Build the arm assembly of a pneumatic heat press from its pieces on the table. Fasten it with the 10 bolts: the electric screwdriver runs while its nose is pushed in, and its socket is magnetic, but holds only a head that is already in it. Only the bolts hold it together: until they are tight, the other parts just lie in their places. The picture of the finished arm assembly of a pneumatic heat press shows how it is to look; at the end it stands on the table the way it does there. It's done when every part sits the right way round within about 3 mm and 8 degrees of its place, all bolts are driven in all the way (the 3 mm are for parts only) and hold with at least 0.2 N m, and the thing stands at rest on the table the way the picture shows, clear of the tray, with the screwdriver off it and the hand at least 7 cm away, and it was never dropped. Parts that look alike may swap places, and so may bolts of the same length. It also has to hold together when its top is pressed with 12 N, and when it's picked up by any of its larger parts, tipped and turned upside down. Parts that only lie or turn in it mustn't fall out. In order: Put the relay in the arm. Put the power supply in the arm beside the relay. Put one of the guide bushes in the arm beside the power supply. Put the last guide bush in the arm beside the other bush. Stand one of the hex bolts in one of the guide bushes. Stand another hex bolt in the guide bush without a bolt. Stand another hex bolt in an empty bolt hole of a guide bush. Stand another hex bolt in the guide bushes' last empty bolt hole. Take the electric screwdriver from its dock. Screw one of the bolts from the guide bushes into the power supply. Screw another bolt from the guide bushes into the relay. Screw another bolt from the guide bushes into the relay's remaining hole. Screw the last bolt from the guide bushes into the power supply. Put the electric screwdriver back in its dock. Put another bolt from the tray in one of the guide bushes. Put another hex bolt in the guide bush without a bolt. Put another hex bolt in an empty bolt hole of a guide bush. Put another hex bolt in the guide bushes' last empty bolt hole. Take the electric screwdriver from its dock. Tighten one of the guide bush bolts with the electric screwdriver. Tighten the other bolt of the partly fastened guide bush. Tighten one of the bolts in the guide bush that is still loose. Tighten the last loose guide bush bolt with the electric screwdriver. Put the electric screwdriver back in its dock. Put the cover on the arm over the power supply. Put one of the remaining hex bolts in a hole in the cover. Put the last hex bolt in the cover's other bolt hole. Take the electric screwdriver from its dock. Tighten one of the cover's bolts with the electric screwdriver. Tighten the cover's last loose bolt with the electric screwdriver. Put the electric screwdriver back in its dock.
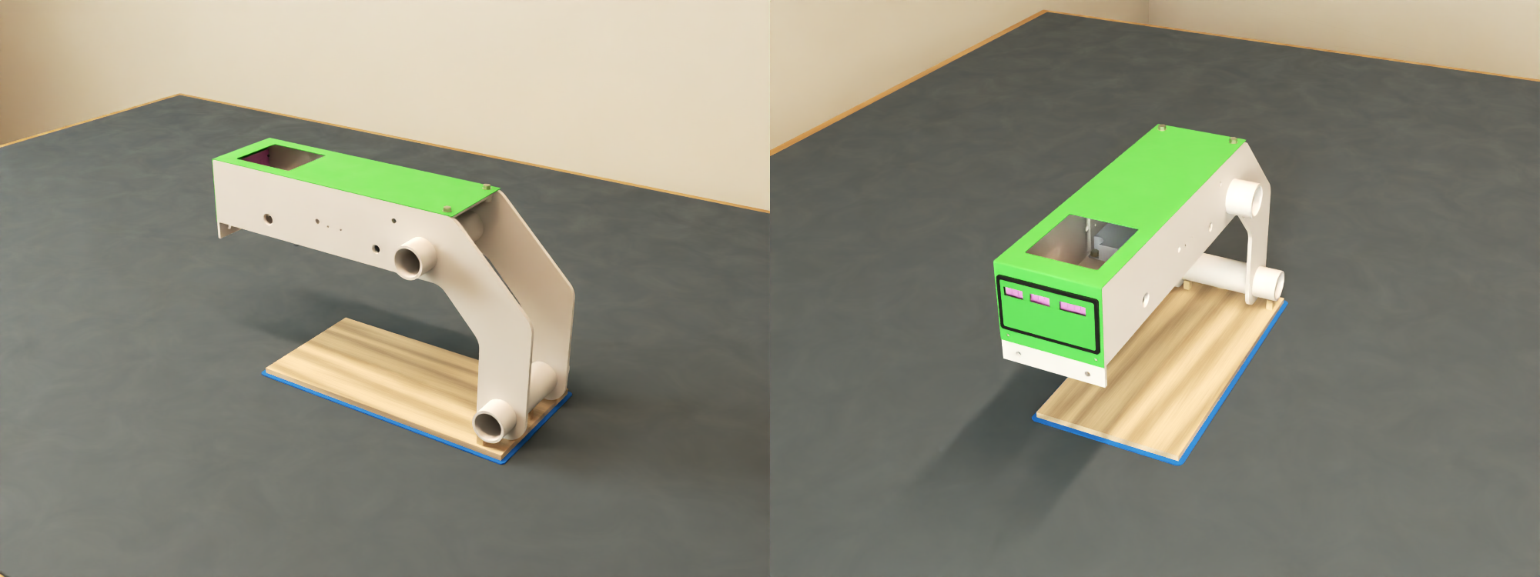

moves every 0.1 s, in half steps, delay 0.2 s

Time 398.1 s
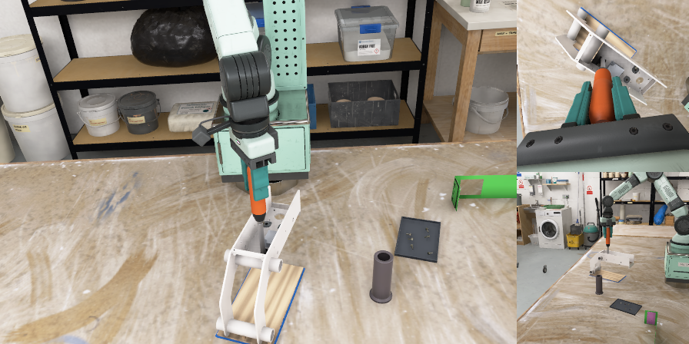C532 R489634442501600500458500591029e473535511

R500502500
R498484500
R498468502500502500500
R500464504500512500500
R501470506500522500500
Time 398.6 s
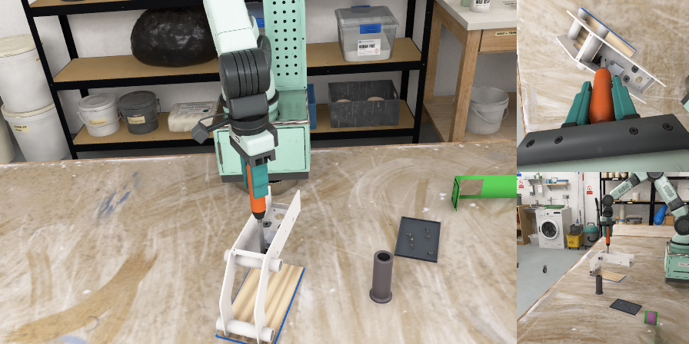C532 R489631443501600500459500591029e473534513

R501482508500530500500
R501494512500534500500
R501498514500536500500
R501498512500538500500
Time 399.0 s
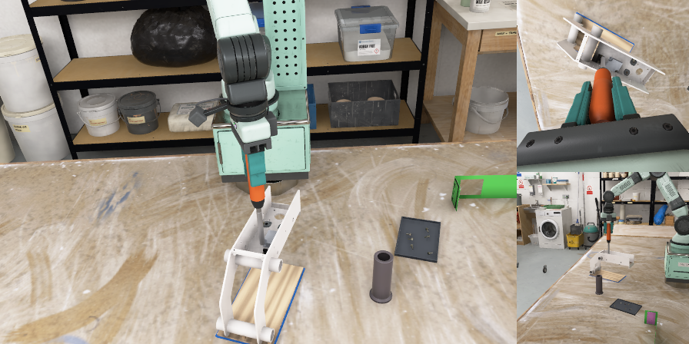C532 R489627444501600500478500598029e475531516

R501498512500538500500
R501500512500538500500
R499498512500538500500
R499498512500536500500
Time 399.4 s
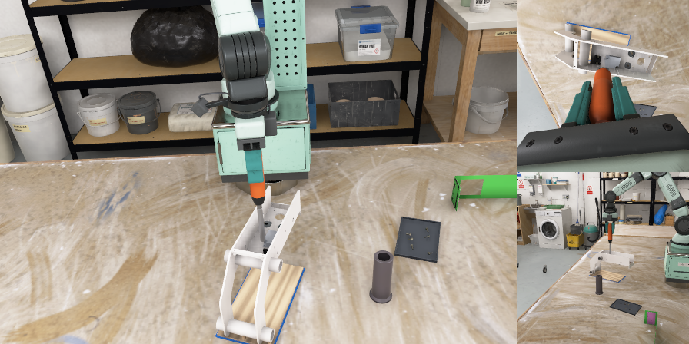C532 R490627447501600500507500600029e477530518

R499498512500538500500
R501498512500538500500
R501498512500536500500
R501500512502536500500
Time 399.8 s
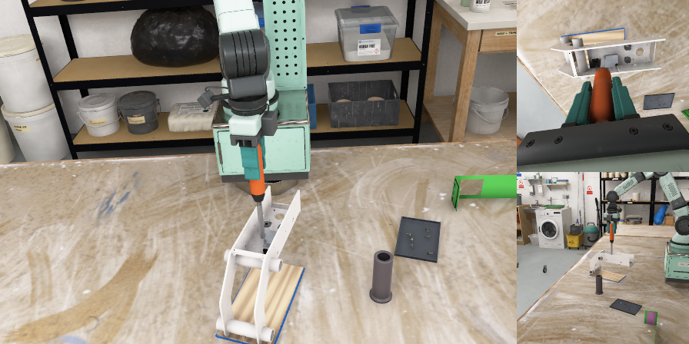C532 R489627450501600499534500594029e479528521

R501498512502538500500
R501498512500538500500
R499498512500538500500
R501498512500536500500
